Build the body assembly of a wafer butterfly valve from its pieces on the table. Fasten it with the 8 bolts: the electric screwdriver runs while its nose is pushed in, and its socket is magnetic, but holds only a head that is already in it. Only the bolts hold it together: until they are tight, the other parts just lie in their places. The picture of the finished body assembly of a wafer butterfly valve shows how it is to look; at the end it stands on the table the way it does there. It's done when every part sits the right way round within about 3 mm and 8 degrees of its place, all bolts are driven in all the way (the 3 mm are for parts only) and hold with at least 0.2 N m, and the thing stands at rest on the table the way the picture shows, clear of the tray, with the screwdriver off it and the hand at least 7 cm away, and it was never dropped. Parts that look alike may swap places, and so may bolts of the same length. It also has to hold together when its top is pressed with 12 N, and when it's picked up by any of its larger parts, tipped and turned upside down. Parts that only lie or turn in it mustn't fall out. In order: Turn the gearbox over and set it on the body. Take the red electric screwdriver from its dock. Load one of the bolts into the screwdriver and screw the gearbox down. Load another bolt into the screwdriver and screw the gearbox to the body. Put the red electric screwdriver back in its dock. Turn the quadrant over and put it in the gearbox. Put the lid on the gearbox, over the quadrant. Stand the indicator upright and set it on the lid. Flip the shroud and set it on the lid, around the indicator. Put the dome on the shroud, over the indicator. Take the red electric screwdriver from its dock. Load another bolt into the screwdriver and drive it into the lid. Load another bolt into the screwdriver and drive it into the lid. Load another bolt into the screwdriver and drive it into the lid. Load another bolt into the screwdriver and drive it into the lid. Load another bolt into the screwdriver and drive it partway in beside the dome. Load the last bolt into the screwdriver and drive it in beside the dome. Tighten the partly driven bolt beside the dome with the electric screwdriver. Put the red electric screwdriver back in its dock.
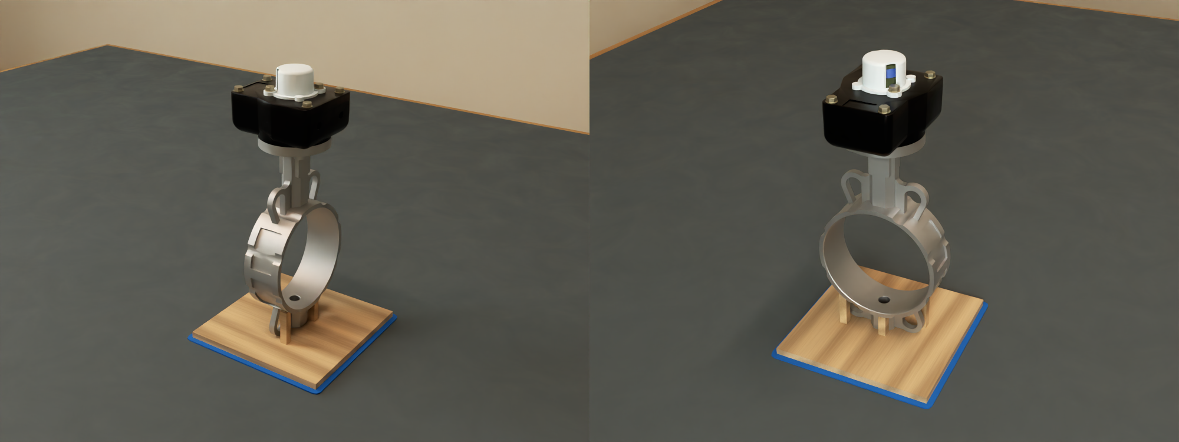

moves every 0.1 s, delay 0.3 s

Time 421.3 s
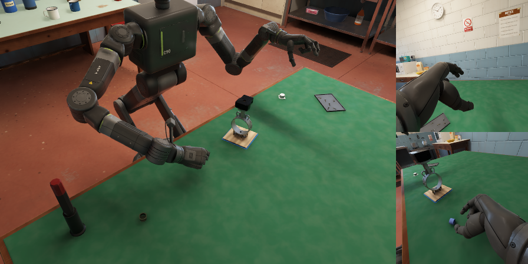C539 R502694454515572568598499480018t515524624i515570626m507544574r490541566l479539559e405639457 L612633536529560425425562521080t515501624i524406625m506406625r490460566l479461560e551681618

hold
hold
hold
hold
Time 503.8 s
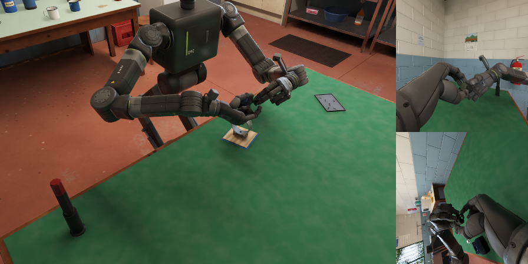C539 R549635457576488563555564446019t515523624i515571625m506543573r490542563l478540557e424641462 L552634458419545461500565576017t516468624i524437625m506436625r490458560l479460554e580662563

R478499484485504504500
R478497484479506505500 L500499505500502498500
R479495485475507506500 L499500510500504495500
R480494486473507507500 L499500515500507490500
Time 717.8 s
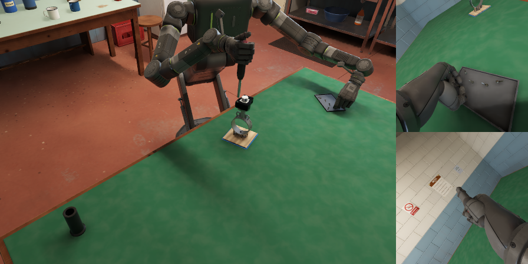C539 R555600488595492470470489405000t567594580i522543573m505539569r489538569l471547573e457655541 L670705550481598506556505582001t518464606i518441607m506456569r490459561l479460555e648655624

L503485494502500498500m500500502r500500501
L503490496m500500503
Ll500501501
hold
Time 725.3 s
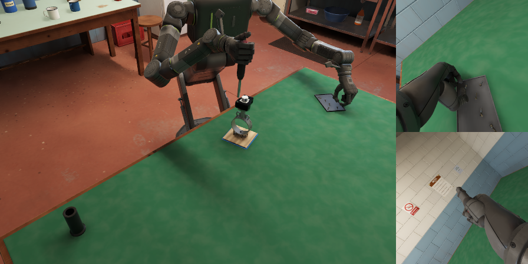C539 R555600488595492470470489405000t567594580i522543573m505539569r489538569l471547573e456655541 L672699548484598491457502590004t518467606i518439608m506456575r490460566l479461559e648661648

L498499501500471500500
L498499501501475500500
L498498501501479500500
L498498501500483500500
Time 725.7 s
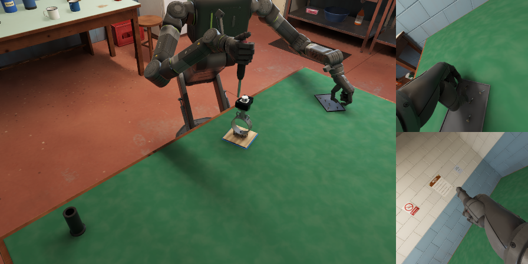C539 R555600488595492470470489405000t567594580i522543573m505539569r489538569l471547573e457655541 L672699548490598484422502563004t518467606i518439608m506456575r490460566l479461559e644667649

L499498501500487500500
L499499501501492500500
L499499501501496499500
hold
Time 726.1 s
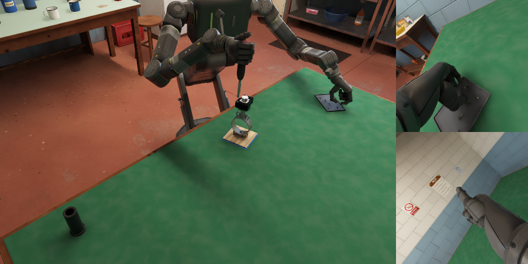C539 R555600488595492470470489405000t567594580i522543573m505539569r489538569l471547573e457655541 L672699548494598481408502539004t518467606i518439608m506456575r490460566l479461559e639671644

hold
hold
hold
hold
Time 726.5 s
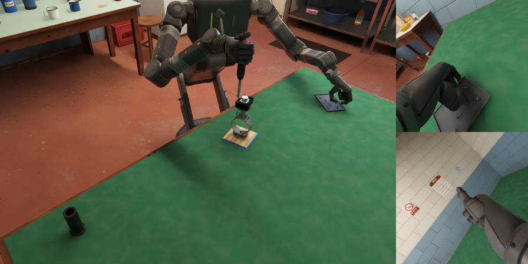C539 R555600488595492470470489405000t567594580i522543573m505539569r489538569l471547573e457655541 L672699548496598482406502534004t518467606i518439608m506456575r490460566l479461559e638672642

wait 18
L499500500
L498506498499499501500
L497512495499497501500
L498512496
L499508498
L499505500
L499504501
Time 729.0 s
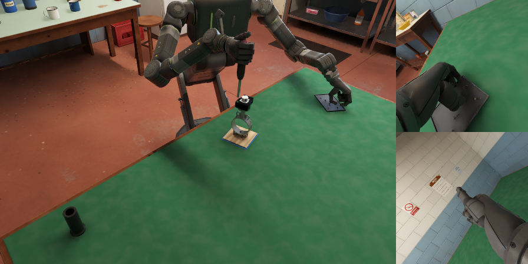C539 R555600489595492470470489405000t567594580i522543573m505539569r489538569l471547573e457655541 L672702547495598481405502532004t518467606i518439608m506456575r490460566l479461559e637674641

hold
hold
hold
Li499500500
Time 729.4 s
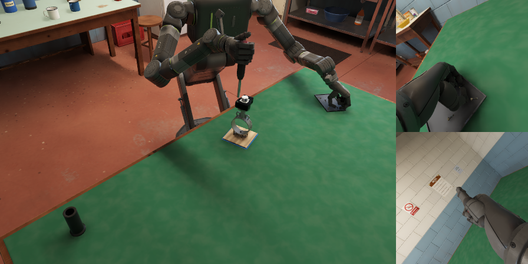C539 R555600488595492470470489405000t567594580i522543573m505539569r489538569l471547573e457655541 L671705546495598481405502532004t518467606i518439608m506456575r490460566l479461559e636675640

hold
hold
Lt500500501
hold
hold
Lt499500501
hold
hold
hold
hold
hold
hold
hold
hold
hold
hold
Lt500501501
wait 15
Lt500501500
Lt500497499i500503499m500500498r500500499l500500499
L499501501t500496498m500500497r500500497l500500497
Li500503499m500500497
Li500502499m500500497r500500497
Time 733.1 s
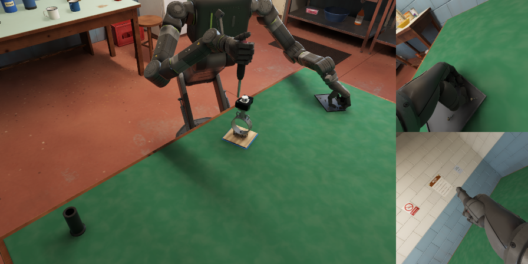C539 R555600488595492470470489405000t567594580i522543573m505539569r489538569l471547573e457655541 L671705547496598481405502532004t518467606i518439608m507456575r490460566l479461559e636675640

Lm500500497r500500497l501499498
Lt500499500m500500497l501499498
Li500502500m500500497r500500497l500499498
Lt500499500m500500497r500499498l500500498
R499499501 Lm500500497r500499498l500500498
Lt500498500i500501500m500500497l500499498
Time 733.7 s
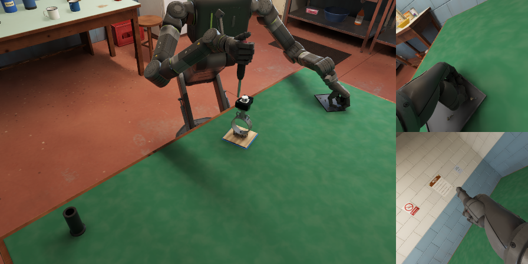C539 R555600488595492470470489405000t567594580i522543573m505539569r489538569l471547573e457655541 L671706547496598481405502531000t518462604i519443606m507456570r490460561l479460556e636675640

Li500501500m500499498r499499499
Lr499499499
Lt500499500i500501500
Li500501500r500499499
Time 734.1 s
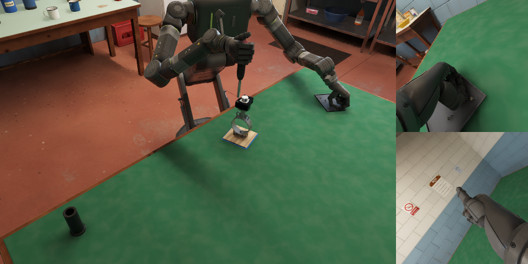C539 R555600488595492470470489405000t567594580i522543573m505539569r489538569l471547573e457655541 L671706547496598481405502531000t518462604i519445606m507456566r490459559l479459553e636675640

Lt500499500
Li500501500
hold
hold
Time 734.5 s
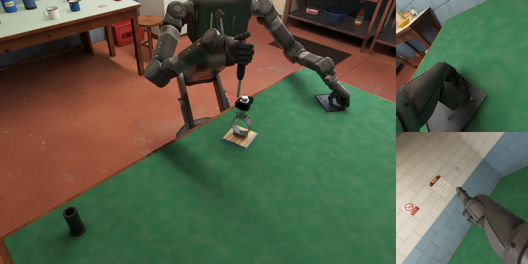C539 R555600488595492470470489405000t567594580i522543573m505539569r489538569l471547573e457655541 L671706547496598481405502531000t518460604i519446606m507455564r490458558l478458552e635675640

L500498501m500500501r500500501l500501501
L500497501
L500496500t500500501m500501502
L499495500i500500501m500501502r500501502l501500501
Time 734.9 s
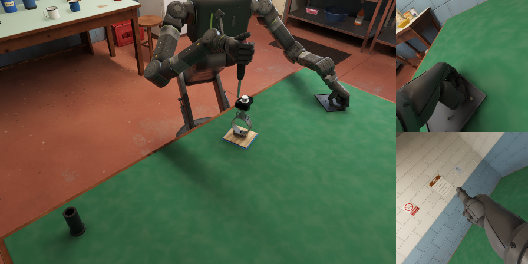C539 R555600488595492470470489405000t567594580i522543573m505539569r489538569l471547573e457655541 L671706547496598481405502532000t518460604i519446606m507455564r490458557l478458552e636675640

L499494501m500501502l501500502
L499495501500498499500m500500502
L499496501500493500500t500499500i500501500r500500501
L498497500500487500500
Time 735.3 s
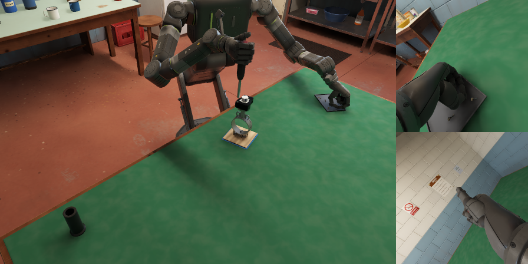C539 R555600488595492470470489405000t567594580i522543573m505539569r489538569l471547573e457655541 L671705547495598481405502531000t518460605i519446607m507456566r490458559l478459553e636675640

L498498500500481500500
L497499501500478500500
L497499501500476500500e490504477
L498499501501476500500i500502499
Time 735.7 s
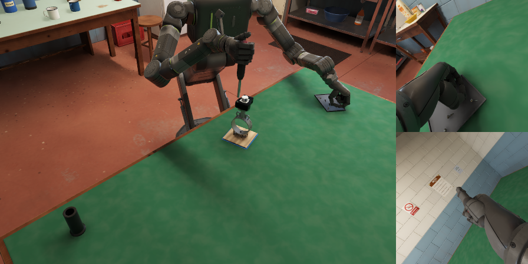C539 R555600489595492470470489405000t567594580i522543573m505539569r489538569l471547573e457655541 L671704547498598481402502519000t518460606i519446608m507456568r490459560l479459555e635675638

L498498500501476499500
L498498500500476500500
L498499500500477500500t500498499
L498499500500477500500
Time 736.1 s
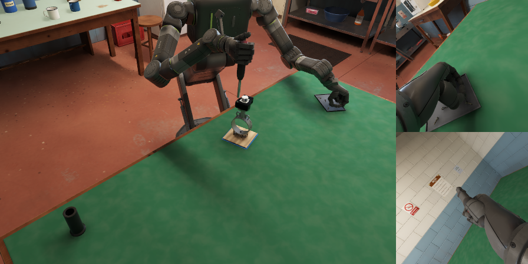C539 R555600488595492470470489405000t567594580i522543573m505539569r489538569l471547573e457655541 L671704547503598481400502490000t518460606i519446608m507456568r490459561l479459555e630677629

L498499500501476500500
L499499500500476500500l500501500
L499499501500500500500t500499500
hold
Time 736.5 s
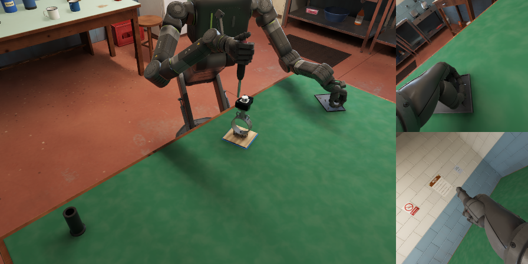C539 R555600488595492470470489405000t567594580i522543573m505539569r489538569l471547573e457655541 L671704547509598483409502458000t518459606i519447607m507456568r490459561l479459555e625678619

hold
hold
L500499500
hold
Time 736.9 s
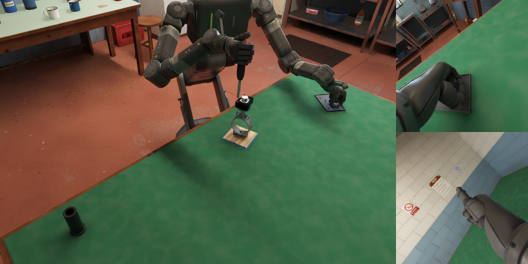C539 R555600489595492470470489405000t567594580i522543573m505539569r489538569l471547573e457655541 L671704547511598484413502450000t518459606i519447607m507456568r490459561l479460555e624677616

hold
hold
hold
hold
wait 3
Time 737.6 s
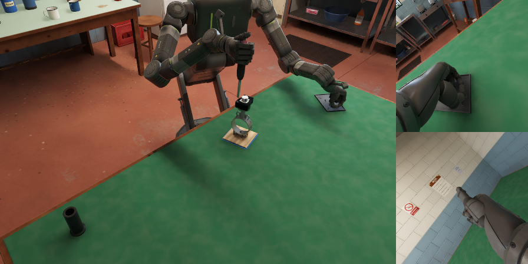C539 R555600488595492470470489405000t567594580i522543573m505539569r489538569l471547573e457655541 L671704547511598484413502451000t518459606i519447607m507456568r490459561l479460555e624677616

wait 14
L499497501
L500489501t500501500i500499500m500500502r500500502l500500501
L500479502500501500500t500505500i500495500r500501503l500500503
L502471508500507500500t500507501i499493500r500502504l500501504
L504469516500513500500m499500502r500501503
L507472524500519500500i499497501m499500505r500500502l500500502e522497535
L508476528500524500500m500500502r500499502
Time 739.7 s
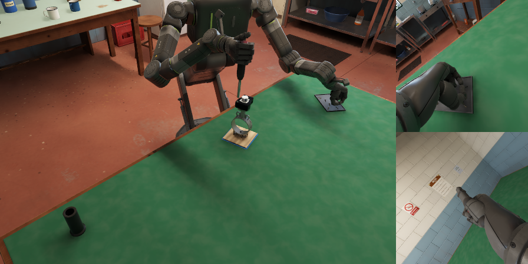C539 R555600488595492470470489405000t567594580i522543573m505539569r489538569l471547573e457655541 L671700547511598484413502451000t518461606i519445607m507456569r490459562l478460556e624677616

L509479530500526500500m500500502
L508482529500527500500m500500501
L508484528500527500500
L508486528500527500500m500500501
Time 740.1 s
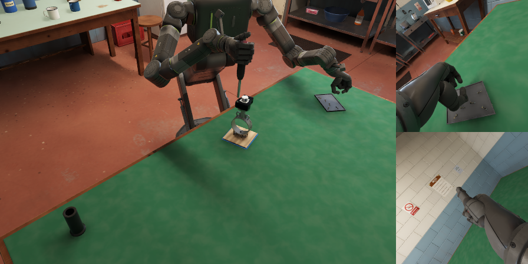C539 R555600489595492470470489405000t567594580i522543573m505539569r489538569l471547573e456655541 L673688557506598482402502479003t518466607i518439608m506456573r490460566l478461559e632675628

L508486529500528500500
L507485529500528500500
L508485530499527500500
L508486530499526500500
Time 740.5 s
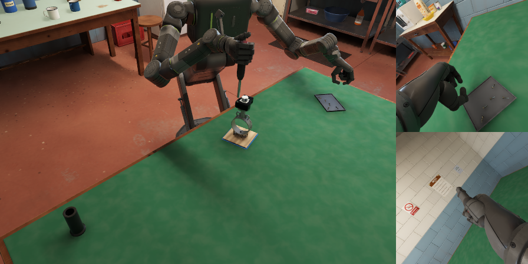C539 R555600488595492470470489405000t567594580i522543573m505539569r489538569l471547573e456655541 L677683568499598481401502517003t518466607i518439608m506457574r490459566l478461560e638672648

L508486529500524500500
L507486526500521500500
L505488523500517500500
L504490520500514500500
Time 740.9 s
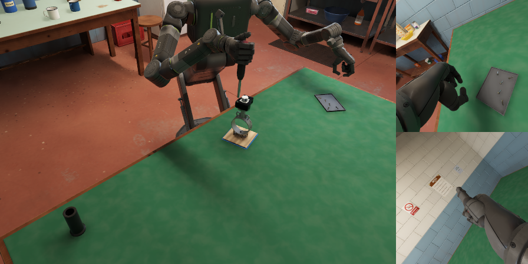C539 R555600489595492470470489405000t567594580i522543573m505539569r489538569l471547573e457655541 L680677580492598483415502552003t518466607i518439608m506457574r490459566l478461560e640667666

L504492516500510500500
L503494512500507500500
L501496507500504500500
hold
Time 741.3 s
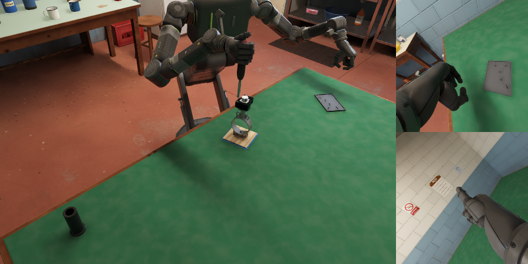C539 R555600489595492470470489405000t567594580i522543573m505539569r489538569l471547573e457655541 L682673588488598485428502569003t518466607i518439608m506457574r490459566l478461560e639664673

hold
hold
hold
hold
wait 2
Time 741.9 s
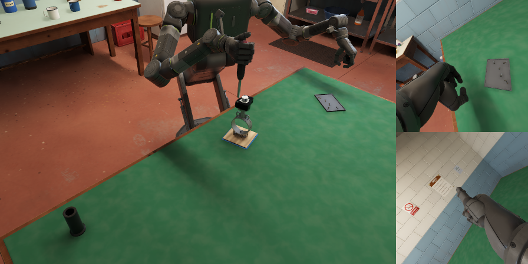C539 R555600489595492470470489405000t567594580i522543573m505539569r489538569l471547573e456655541 L683672591487598485433502574003t518466607i518439608m506457574r490459566l478461560e639664675

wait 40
L499498500500501500500
L498494498502504501500
L496491495503508502500
L493492489505515505500
L491496485506522507500
L490497482506527507500
L489498482505529507500
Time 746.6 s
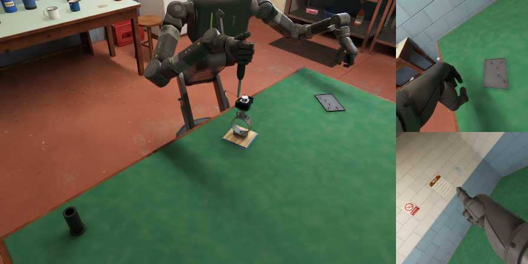C539 R555600489595492470470489405000t567594580i522543573m505539569r489538569l471547573e457655541 L682670590485598488437500577003t518466607i518439608m506457574r490459566l478461560e641662674

L489498483504530506500
L489499484503530506500
L489499485502531506500
L489498485502531506500
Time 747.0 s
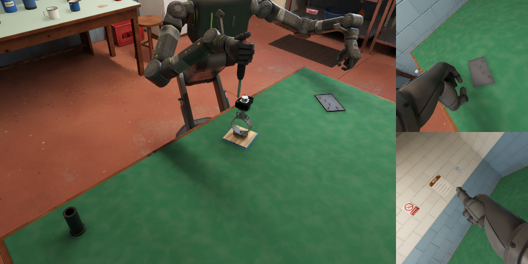C539 R555600489595492470469489405000t567594580i522543573m505539569r489538569l471547573e457655541 L678670583473596506473486595003t518466607i518439608m506457574r490459566l478461560e651651667

L489498485501531505500
L489498485500531505500
L489499485499531505500e501496456
L488499485499531505500e502488460
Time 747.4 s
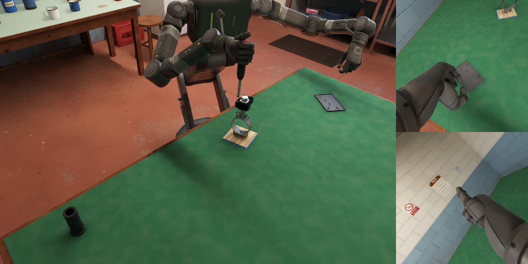C539 R555600489595492470469489405000t567594580i522543573m505539569r489538569l471547573e457655541 L674670577472593522517482597003t518466607i518439608m506457574r490459566l478461560e657643655

L488501486498531505500e501484463
L489502486497531505500e499483462
L489504487497531505500e496483462
L489506487497531505500e494485462
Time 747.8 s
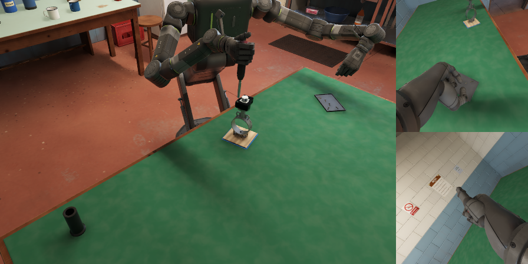C539 R555601488595492470470489405000t567594580i522543573m505539569r489538569l471547573e457655541 L670670571477592533558486580003t518466607i518439608m506457574r490459566l478461560e657642637

L489509487496530505500e493483463
L489512488496529505500e492480465
L491514491495529505500e490480467
L492519493494529505500e487486467
